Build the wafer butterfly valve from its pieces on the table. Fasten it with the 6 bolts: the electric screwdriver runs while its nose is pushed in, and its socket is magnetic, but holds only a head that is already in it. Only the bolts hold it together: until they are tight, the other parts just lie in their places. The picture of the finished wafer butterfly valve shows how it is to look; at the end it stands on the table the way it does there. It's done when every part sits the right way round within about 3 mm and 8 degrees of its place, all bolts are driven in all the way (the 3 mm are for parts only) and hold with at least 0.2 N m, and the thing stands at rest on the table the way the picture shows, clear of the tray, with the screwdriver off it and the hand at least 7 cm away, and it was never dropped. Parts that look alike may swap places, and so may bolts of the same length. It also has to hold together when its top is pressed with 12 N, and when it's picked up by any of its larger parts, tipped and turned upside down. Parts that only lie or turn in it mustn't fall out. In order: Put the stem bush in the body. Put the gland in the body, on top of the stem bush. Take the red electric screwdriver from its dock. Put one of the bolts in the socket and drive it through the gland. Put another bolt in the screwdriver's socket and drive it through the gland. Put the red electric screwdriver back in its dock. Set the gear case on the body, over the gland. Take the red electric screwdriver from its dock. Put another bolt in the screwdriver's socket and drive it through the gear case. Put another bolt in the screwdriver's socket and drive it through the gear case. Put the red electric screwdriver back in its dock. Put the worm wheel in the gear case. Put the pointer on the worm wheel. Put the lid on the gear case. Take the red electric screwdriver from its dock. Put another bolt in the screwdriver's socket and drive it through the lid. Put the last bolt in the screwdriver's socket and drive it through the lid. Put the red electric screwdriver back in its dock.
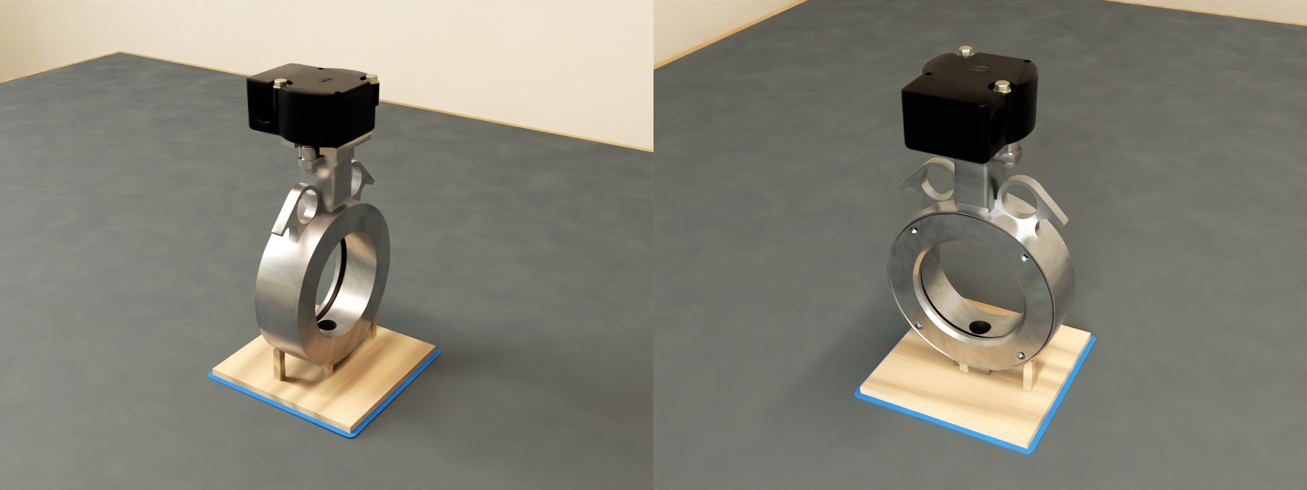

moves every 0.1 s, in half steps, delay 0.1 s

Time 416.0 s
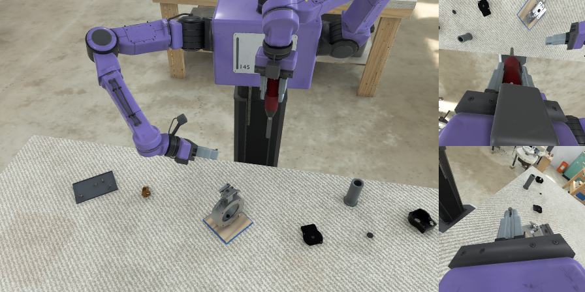C546 R494700438590542513534454418002e406636494 L530644436500600498405500531035e604578475

R606462493563524475500
R593466493558518478500
R586468492550516482500
R582472494546512484500
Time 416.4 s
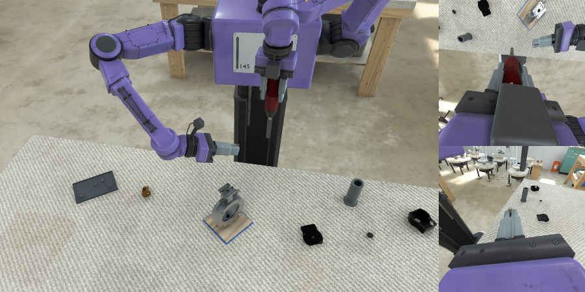C546 R510694437595527514519480404002e411636486 L530644436500600498405500531035e604578475

R581476498537510487500
R580480502528508489500
R575484504
R569488506508504497500
